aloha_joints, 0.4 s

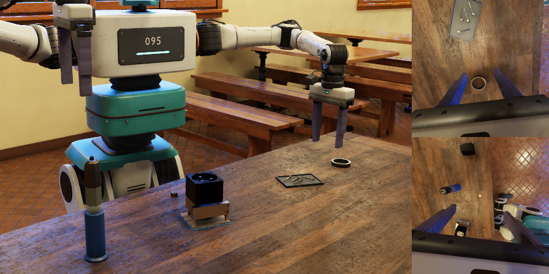R joints 120 62 -84 109 -64 115 -32, 362 -300 1090, 0 1 -100, -100 8 0, 128. L joints 102 88 -106 107 -91 86 -63, 369 470 847, 0 0 -100, -99 -13 0, 72. Torso joints 304. Base. Camera 1440 -697 1311, -79 54 -29, 56 83 2
[1.774, 1.534, -1.852, 1.873, -1.584, 1.498, -1.098, 0.56, 2.099, 1.083, -1.465, 1.900, -1.113, 2.011, -0.552, 1.00, 0.304, 0.000, 0.000, 0.000]

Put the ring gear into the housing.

[1.674, 1.525, -1.891, 1.665, -1.588, 1.357, -1.094, 0.56, 2.099, 1.083, -1.465, 1.900, -1.114, 2.011, -0.552, 1.00, 0.304, 0.000, 0.000, 0.000]
